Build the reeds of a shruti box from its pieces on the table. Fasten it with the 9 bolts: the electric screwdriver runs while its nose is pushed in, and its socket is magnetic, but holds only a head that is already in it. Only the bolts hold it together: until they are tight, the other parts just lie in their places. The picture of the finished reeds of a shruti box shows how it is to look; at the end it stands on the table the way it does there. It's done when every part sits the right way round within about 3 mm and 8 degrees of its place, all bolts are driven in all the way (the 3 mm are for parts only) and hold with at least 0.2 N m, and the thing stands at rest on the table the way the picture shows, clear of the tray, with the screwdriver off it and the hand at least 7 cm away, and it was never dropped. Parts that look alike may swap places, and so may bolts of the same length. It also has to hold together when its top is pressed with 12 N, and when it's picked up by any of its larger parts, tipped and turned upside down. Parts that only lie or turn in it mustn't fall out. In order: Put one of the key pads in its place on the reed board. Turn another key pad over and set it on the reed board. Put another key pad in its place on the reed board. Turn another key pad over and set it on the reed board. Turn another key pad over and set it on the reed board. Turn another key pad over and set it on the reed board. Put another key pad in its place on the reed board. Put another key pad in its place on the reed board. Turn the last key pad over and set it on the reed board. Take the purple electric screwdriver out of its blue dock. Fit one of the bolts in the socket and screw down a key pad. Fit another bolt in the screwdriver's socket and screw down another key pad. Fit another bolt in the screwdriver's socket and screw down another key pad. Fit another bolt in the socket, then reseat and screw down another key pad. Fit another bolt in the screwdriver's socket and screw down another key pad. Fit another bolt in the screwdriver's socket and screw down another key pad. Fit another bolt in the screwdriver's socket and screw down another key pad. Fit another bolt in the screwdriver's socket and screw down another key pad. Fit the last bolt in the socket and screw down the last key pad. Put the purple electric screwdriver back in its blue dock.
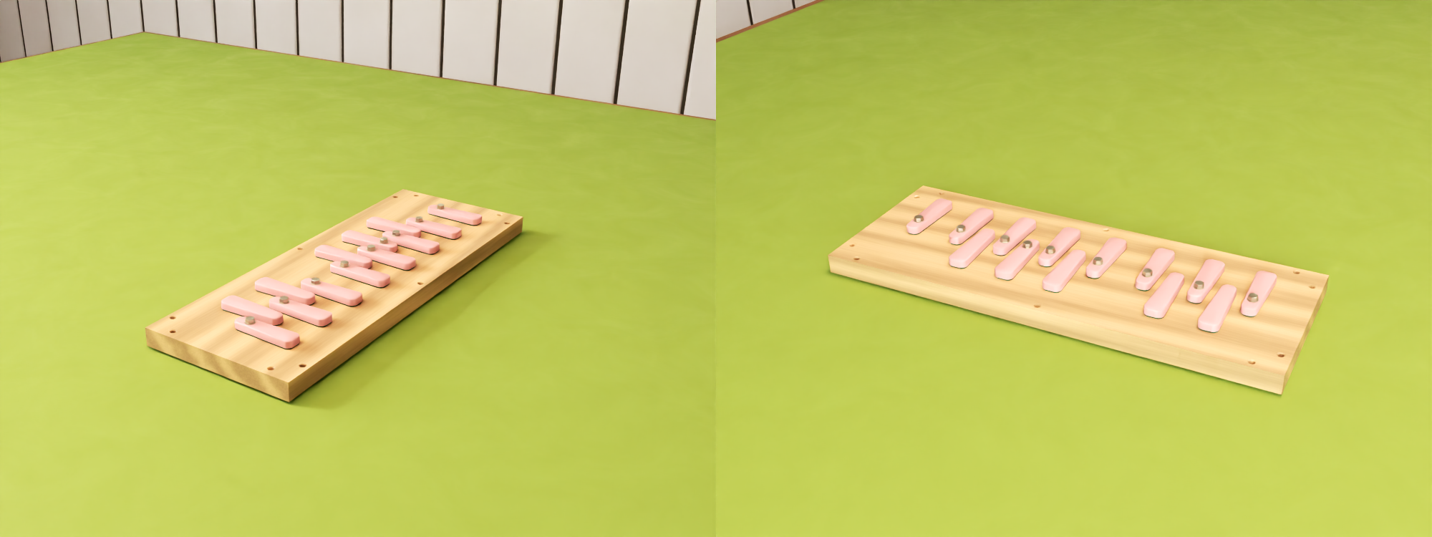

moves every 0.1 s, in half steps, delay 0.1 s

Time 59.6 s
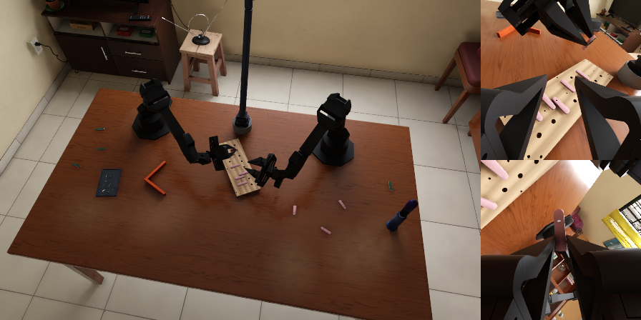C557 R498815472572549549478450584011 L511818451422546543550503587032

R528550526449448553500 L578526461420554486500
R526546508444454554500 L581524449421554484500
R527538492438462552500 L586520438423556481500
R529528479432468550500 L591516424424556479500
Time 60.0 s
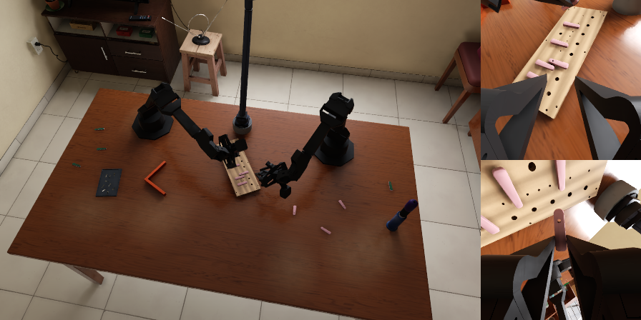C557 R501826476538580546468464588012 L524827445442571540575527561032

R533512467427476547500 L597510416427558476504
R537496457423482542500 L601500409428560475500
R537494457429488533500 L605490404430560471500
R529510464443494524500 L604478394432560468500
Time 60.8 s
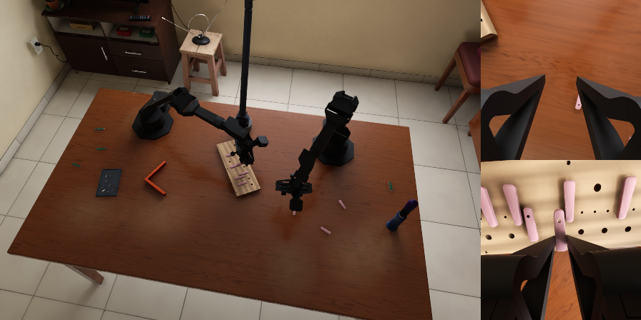C557 R507836467503600498463503593011 L556832420489599507598512487039

R507502497 L534462451474520489495
R504498501 L519466465480514494500
L508466474
L504468481
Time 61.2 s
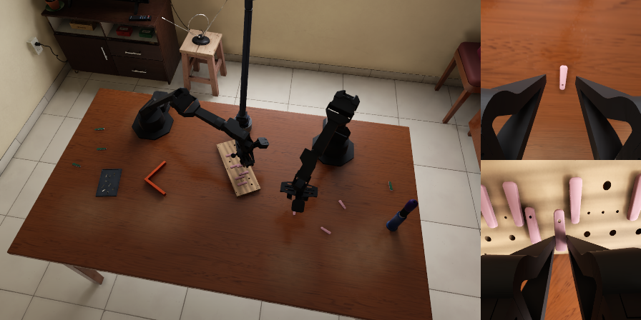C557 R507838467503600497463503593011 L561831416497600500597503476034

hold
hold
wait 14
R504488501
R504496498499502497500
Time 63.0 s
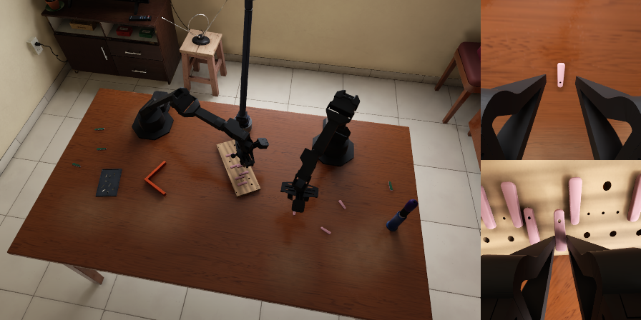C557 R507839467503600497463503593011 L561831415498600499597502476034

R502500497
R501502496
R501498496
hold
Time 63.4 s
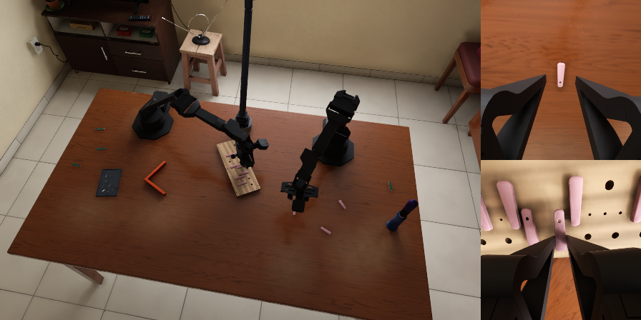C557 R507840467503600498463503593011 L561831415498600499597502476034

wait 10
L496472488492500504500
R502490494
R501494496
R500496493
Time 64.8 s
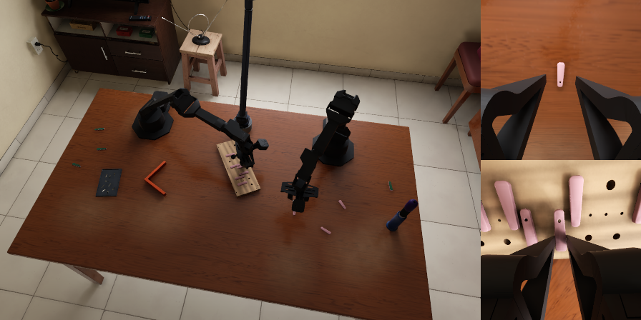C557 R507841467503600498463503593011 L561831415498600499597502476034

R500498493
R500496493
R497496493
R497494493
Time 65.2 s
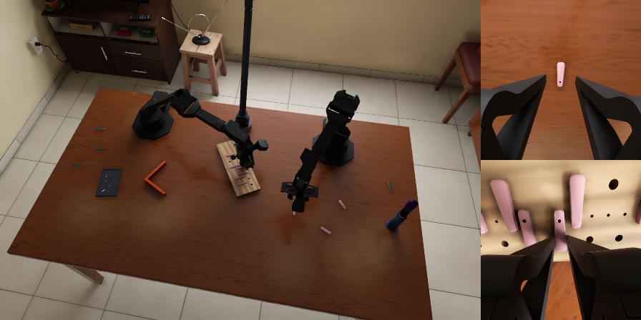C557 R507842467502600498463503593011 L561831415498600499597502476034

R500494493
hold
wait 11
R499494494499502497514
R499494494499502497512
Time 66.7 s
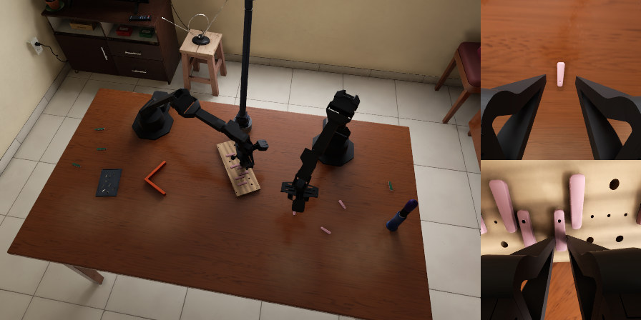C557 R507842467503600498463503593011 L561831415498600499597502476034

hold
R500490493
hold
hold
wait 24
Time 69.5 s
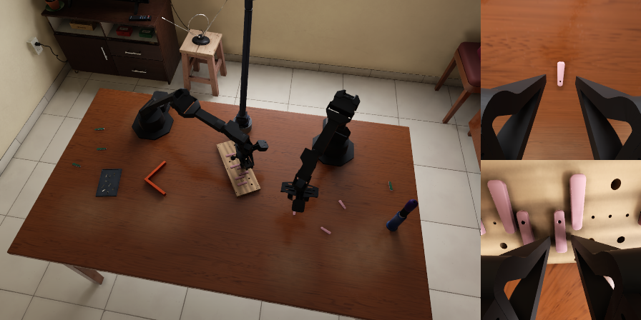C557 R507843467503600498463503593023 L561830415497600498597502476034

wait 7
R500486493 L497476491492500504503
R506460492496502495500 L496484492489500505500
R512424489494502491500 L496496495485498504493
R509388480494504488500 L498516496478498504500
R501362467494506488504 L496530495469498506494
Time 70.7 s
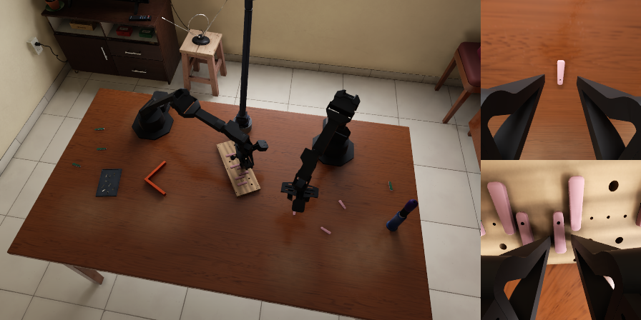C557 R507841467502600498463503593023 L561832414497600495597502477030

R469368442494516488500 L493534495465500508500
R437394415494524491500 L492530497464500509500
R407422392494532491500 L489518498470502511500
R387444381496534495500 L488506499476504510500
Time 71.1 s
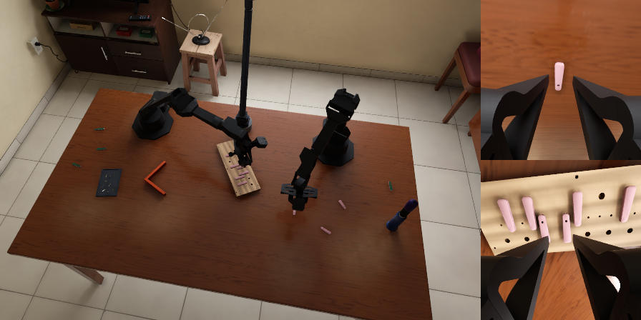C557 R502829460503600497469504595027 L562840414495598480598500478027

R377452386496536495500 L489496498
R376452395495536494500 L492488497488502506503
R373452406493534493503
R371452412493534493500
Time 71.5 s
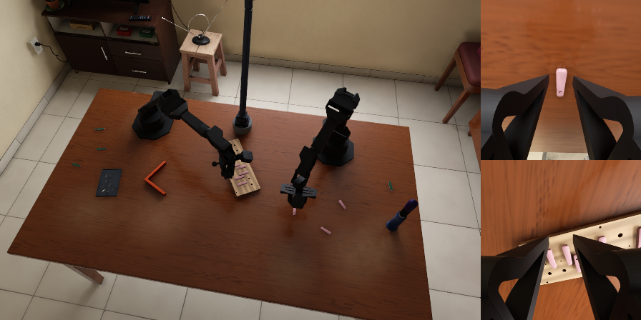C557 R483828443502600497488503599027 L561843415493596474597501476030

R367454418493534493500 L493480495494500505496
R362454425493536495497
R362454432493536495500
R361456438493536495500
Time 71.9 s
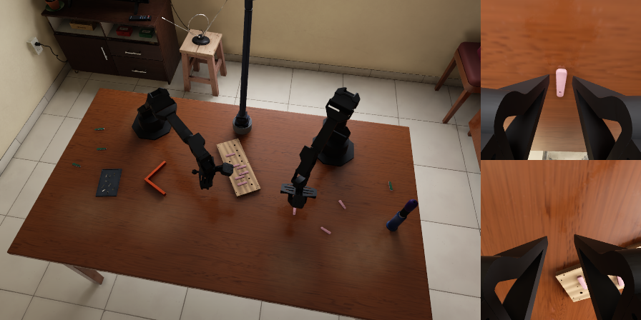C557 R462827431501600497506503600027 L561843415492596473597501476026

R358460446492536494500
R353462452492536494500
R349462462492538497500
R350462472492538497504
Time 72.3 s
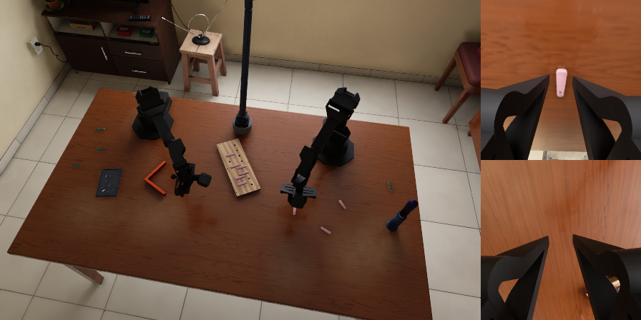C557 R439826423501600496525503597027 L561843415492596473597501476026

R350462482492538497500
R349462491492536497500
R346464501492538497500
R347468511492538497500
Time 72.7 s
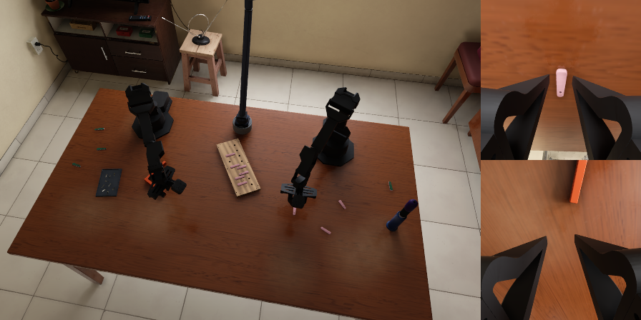C557 R415825421500600497544503590031 L561843415492596473597501476026

R348470519491538499500
R352472524493540500503
R352474532493540500500
R353476537493540500496
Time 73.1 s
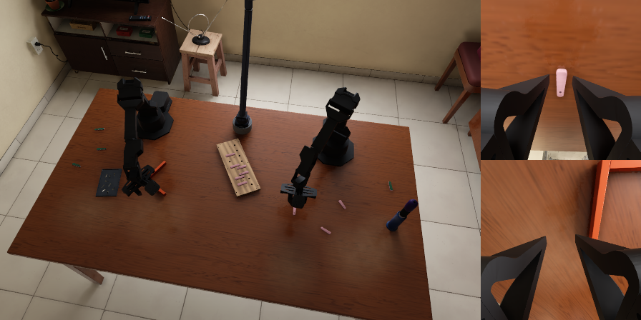C557 R392825424499600496561503579034 L561843415492596473597501476026

R353476547493540500500
R355478556493542500500
R358482565493542500500
R361486575494542501500
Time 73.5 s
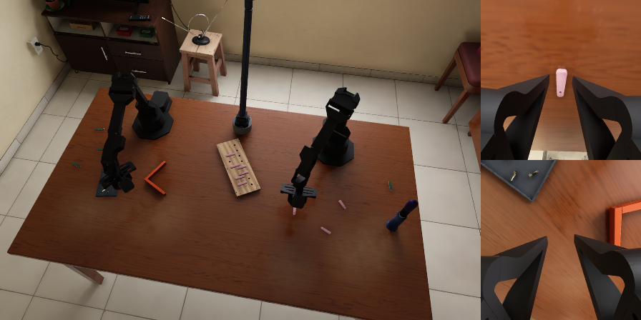C557 R369825432499600497577503564030 L561843415492596473597501476026

R369486585494544501500
R378486593493544503500
R389488601493544503505
R396492608493544503500
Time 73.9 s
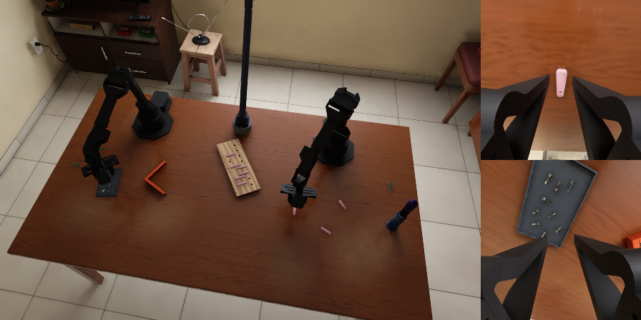C557 R348826446498600497589503545030 L561843415492596473597501476026

R405496617495546504500
R414498625495548504500
R423498629495548504500
R435498630496546502500
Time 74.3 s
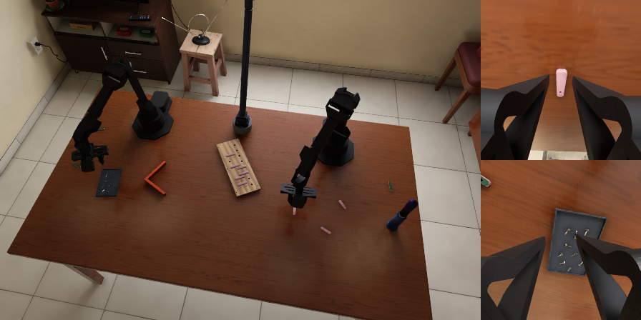C557 R334828465497600498598503521035 L561843415492596473597501476026

R448498617496542502500
R464498602496536502503
R477496576495528504500
R486494556495522504500
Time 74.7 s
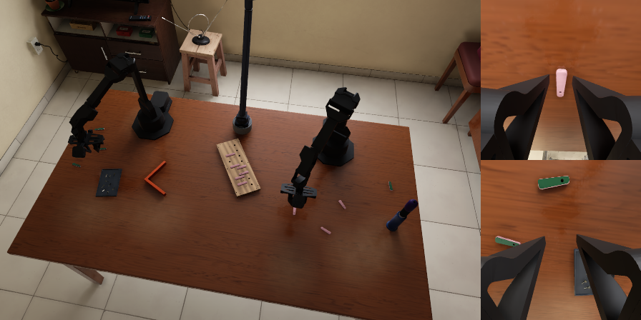C557 R326830483497600499600503500035 L561843415492596473597501476026

R491492535
R494490523498510503503
R494490513497508505503
R495488507497504505495
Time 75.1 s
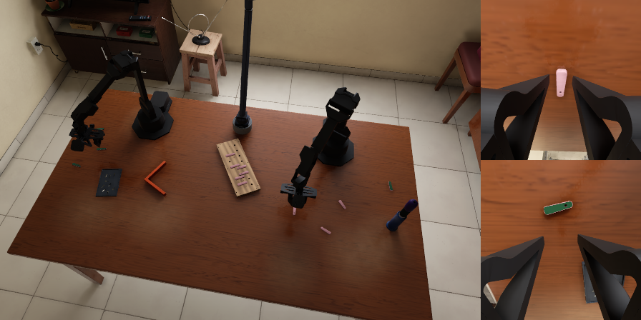C557 R325831489497600499600503492038 L561843415492596473597501476026

hold
R494488501498502503500
R494488501
hold
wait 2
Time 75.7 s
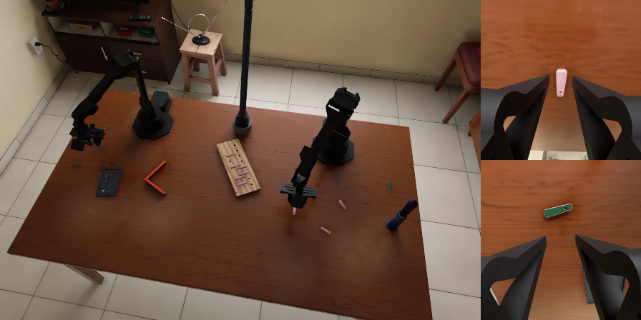C557 R325831490497600499600503491033 L561843415492596473597501476026

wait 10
L493484495
L493488495
L496494495495500504500
L498504496
L501508496
L502512494
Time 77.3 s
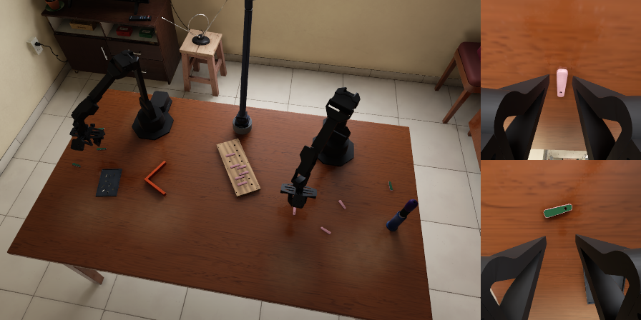C557 R325831490497600499600503491033 L561844414491596472597502476026

L502510494
hold
hold
hold
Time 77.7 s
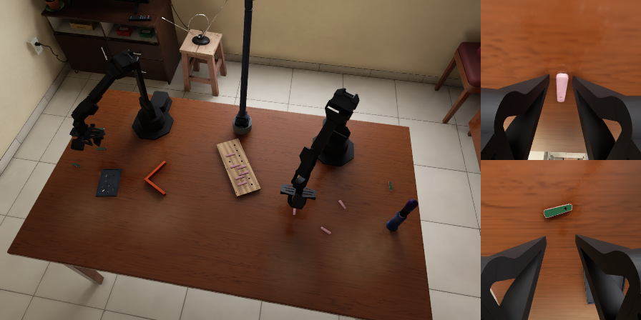C557 R325831490497600499600503491033 L561846414491596472597502475026

hold
hold
L503496495497498501474
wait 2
L501494496
hold
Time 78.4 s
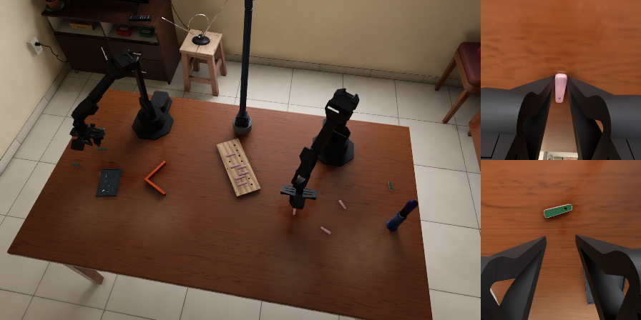C557 R325831490497600499600503491033 L561846414491595472597502476012

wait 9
L496484495
L494462491495500504500
L490432490494498505500
L485394490493498507500
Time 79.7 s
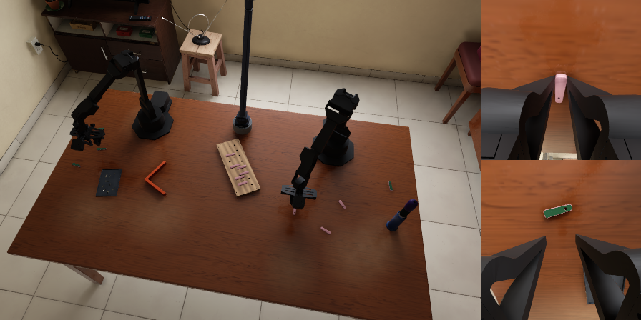C557 R325831490497600499600503491033 L562845415492596472597501476011

L477376491494486513500
L468388497498462520500
L462416503502436528500
L458450505507422532500
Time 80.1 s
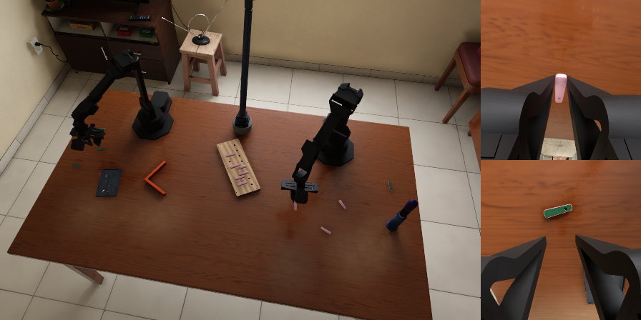C557 R325831490497600499600503491033 L559831415491596472600508495011

L458470505509418533500
L459478503509418533500
L459482503509418533500
L456484504510418531500
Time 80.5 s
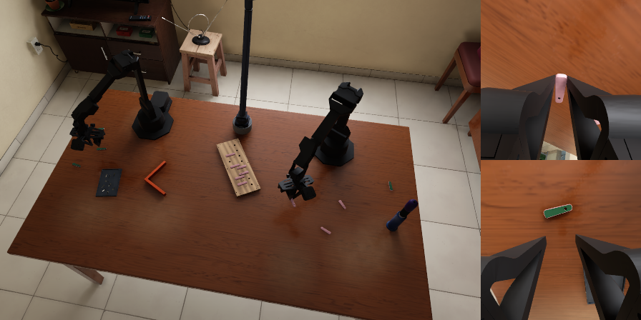C557 R325831490497600499600503491033 L554829417488596473587523543011

L455484505510418531500
L455484505512418532500
L457484507513418531500
L457484507513416531500
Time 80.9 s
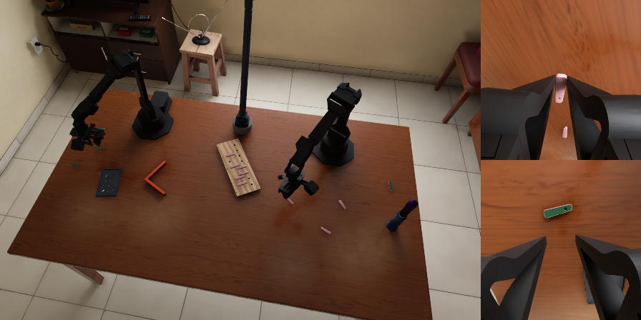C557 R325831490497600499600503491033 L549829418485596475553529580011

L458484508513416531500
L457484509514416529500
L457484509514418529500
L457482509516418530500
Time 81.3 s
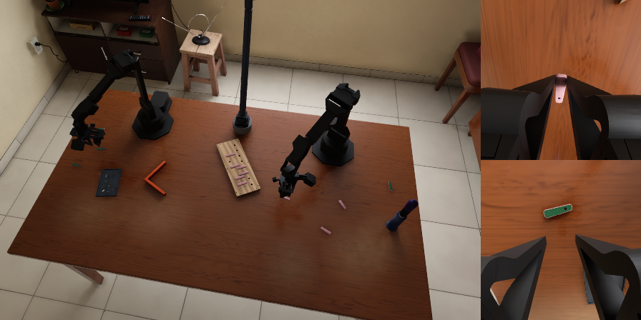C557 R325831490497600499600503491033 L544829421484596476504525597011

L456482511516418530500
L456482511517418529500
L457484514517416529500
L457484514518416527500
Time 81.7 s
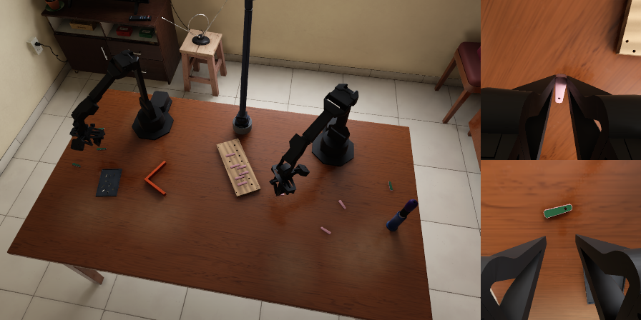C557 R325831490497600499600503491033 L539829423481596478455512588011

L458484515518418527500
L457484514518418527500
L459486513518418527500
L458484515521418526500
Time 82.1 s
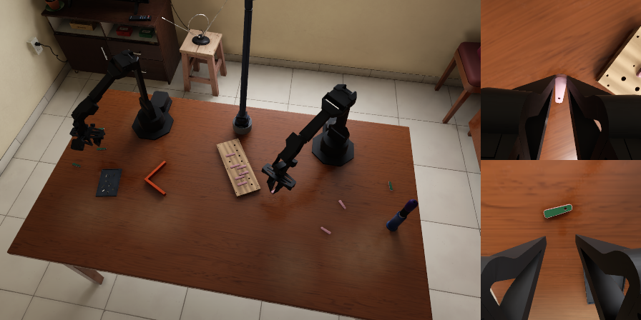C557 R325831490497600499600503491033 L534829426480596479418495557011

L458484515521418526500
L458482515521418526500
L458482515522416525500
L459482518522418525500
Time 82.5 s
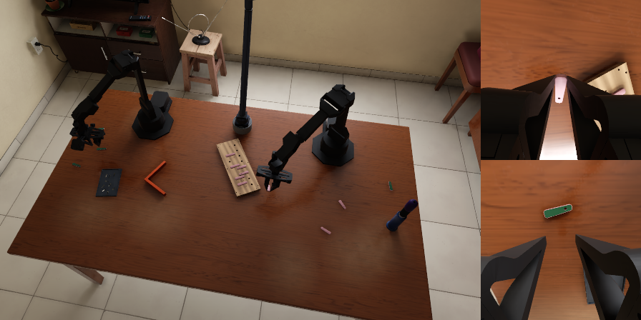C557 R325831490497600499600503491033 L530829429477596481403479510011

L459484518523418523500
L459484520523418523500
L458484519524418521500
L459482520524418521500
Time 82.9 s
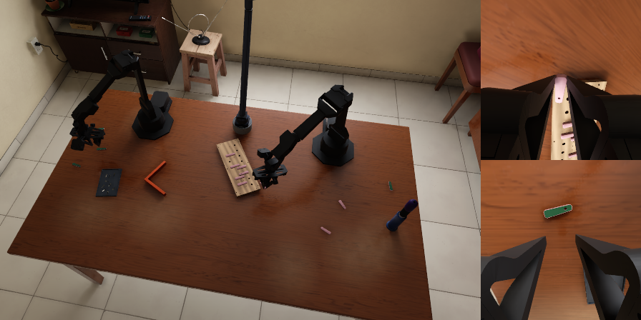C557 R325831490497600499600503491033 L525829433476596484413471460011

L458482522524418521500
L460484523524418521500
L460484523525416520500
L460484523525418520500
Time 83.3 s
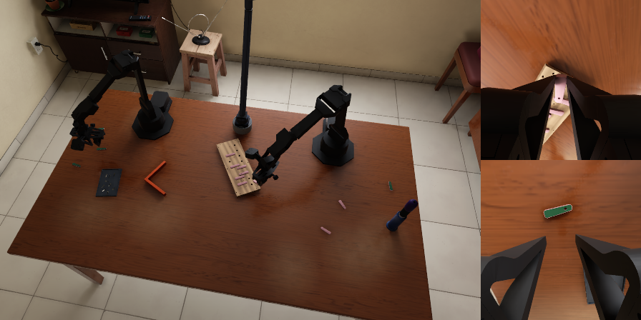C557 R325831490497600499600503491033 L521829436474596486446473420011

L460484523525418520500
L459484525528418519500
L459484525528418519500
L460484523526420518500
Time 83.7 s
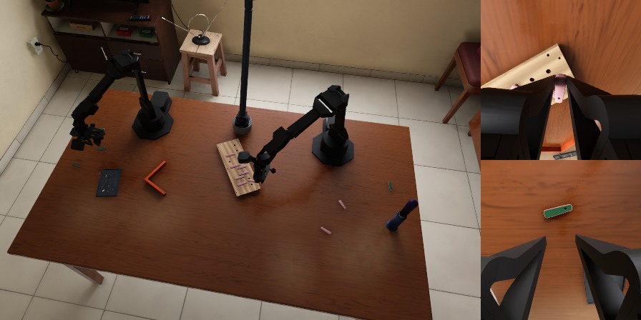C557 R325831490497600499600503491033 L516829441473595488492486401011

L466496521523428516500
L473518518518446512500
L479534512512464508500
L490538508
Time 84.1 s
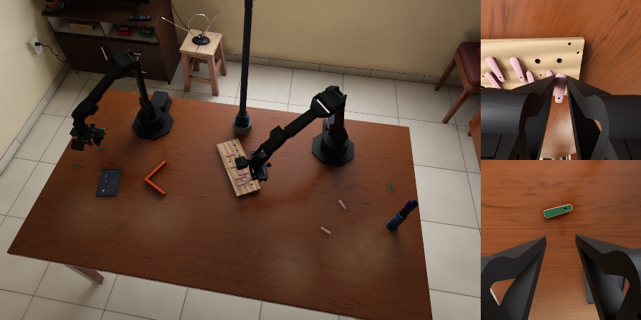C557 R325831490497600499600503491033 L513832443471595490527498404011

L494532505
L496520502501500503500
L494510501
hold
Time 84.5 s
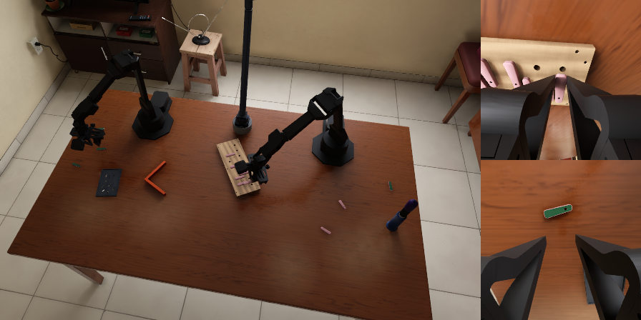C557 R325831490497600499600503491033 L512837444471595490530499405011

L496498499
hold
hold
hold
hold
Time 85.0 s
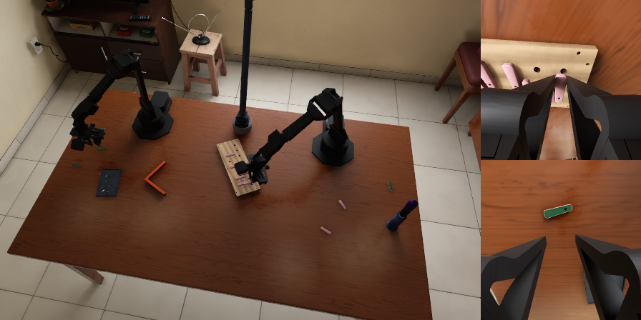C557 R325831490497600499600503491033 L512838444471595491530499404011

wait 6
L498496496498498503500
L500504493498496503500
L501508491498492503500
L502508489499492502500
L500504490
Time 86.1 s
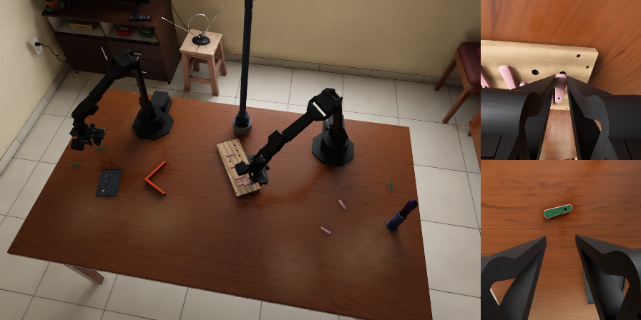C557 R325831490497600499600503491033 L513840444471595489532499405011

L498498492499496502500
hold
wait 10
L493492495
L492490497
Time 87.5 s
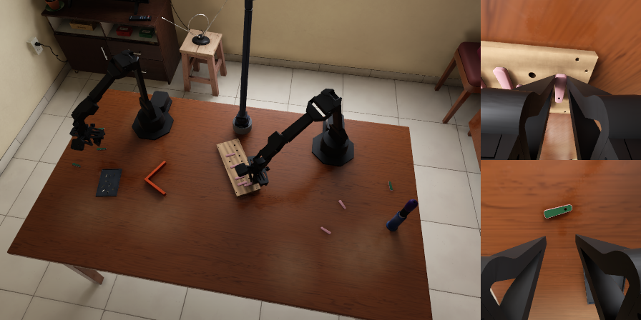C557 R325831490497600499600503491033 L513841443472595489533499406011

L489490498
L488488496
L485490497
L485490497
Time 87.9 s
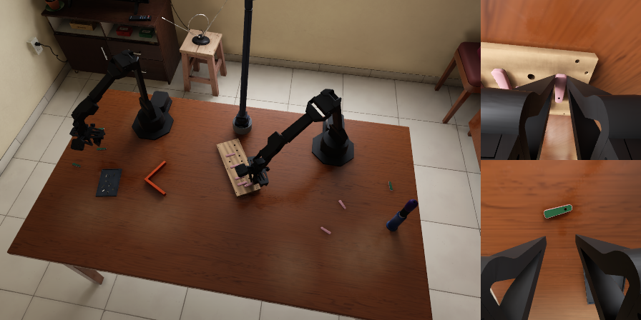C557 R325831490497600499600503491033 L513841443472595489533499406011

L485490497
L484488499
hold
hold
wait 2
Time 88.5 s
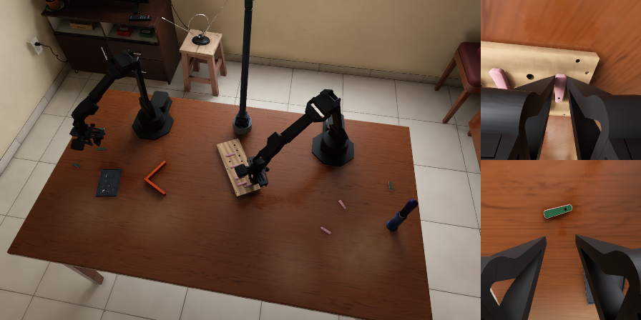C557 R325831490497600499600503491033 L513842443472595489534499406011

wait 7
L488488499498500503514
L488488499498500503512
hold
L486488503499500504500
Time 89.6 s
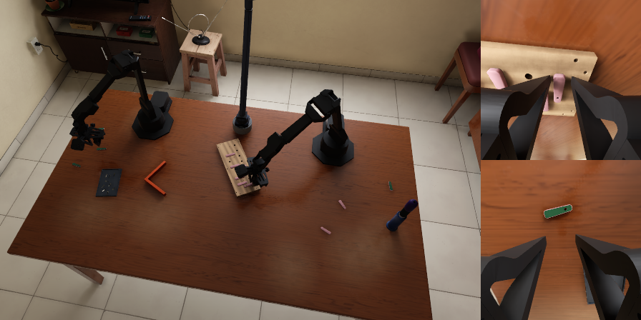C557 R325831490497600499600503491033 L513842443472595489534499406023

hold
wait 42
R494496501499508502500 L488472499497500505500
R495504504500516500503 L489454498495500507504
R497512508498532499500 L500438500
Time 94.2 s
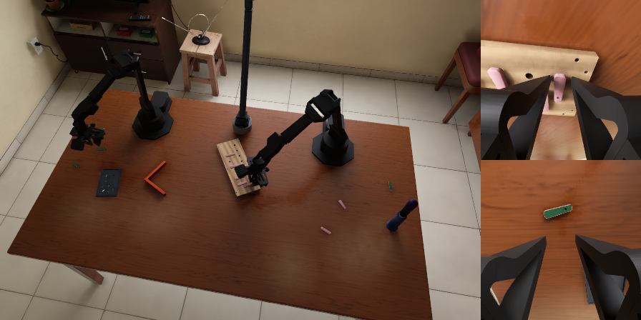C557 R325831490497600499599503488036 L513842443473596489534499406027

R498520511498548499495 L508422506495500507500
R500524514497564498500 L516418509
R501526516496574499496 L522426510
R501526516496580499500 L520438509
